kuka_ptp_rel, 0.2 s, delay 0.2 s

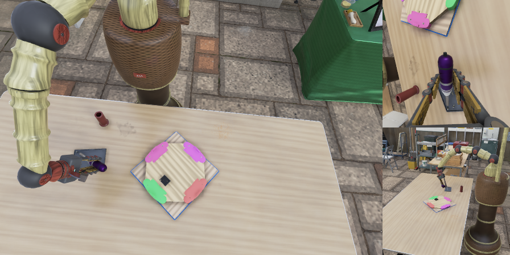R joints 15 70 11 59 7 66 85, 637 -129 77, -40 23 -89, 87 -21 -44, 34. Torso joints 383. Base. Camera 858 241 959, -45 4 -89, -7 99 8

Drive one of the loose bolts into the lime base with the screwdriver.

PTP_REL {A1 -0.23, A2 0.40, A3 -0.06, A4 -0.38, A5 -0.57, A6 0.24, A7 0.63}
GRIP(20.5)
